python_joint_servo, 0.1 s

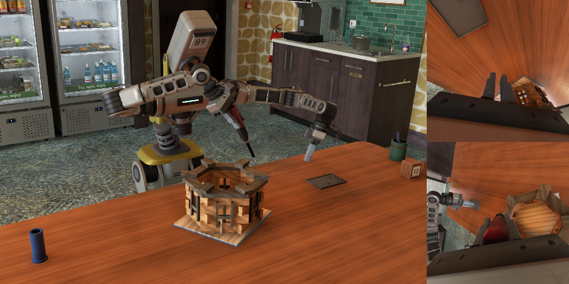R joints 108 34 -81 93 -70 70 -141, 480 -15 367, 23 58 -78, 46 -77 -44, 30. L joints 67 70 -63 89 104 -90 69, 440 353 144, -2 -39 -92, 78 -58 23, 12. Torso joints 356. Base. Camera 1688 -857 827, -80 49 -34, 52 85 1
right.servo_j([1.893, 0.587, -1.409, 1.627, -1.213, 1.216, -2.452])
right.gripper.move(0.030)
left.servo_j([1.173, 1.222, -1.095, 1.549, 1.821, -1.566, 1.199])
left.gripper.move(0.012)
torso.move(0.356)
base.move(0.000, 0.000, 0.000)

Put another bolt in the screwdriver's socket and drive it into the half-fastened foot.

right.servo_j([1.955, 0.590, -1.416, 1.553, -1.202, 1.355, -2.485])
right.gripper.move(0.000)
left.servo_j([1.150, 1.237, -1.105, 1.514, 1.729, -1.574, 0.922])
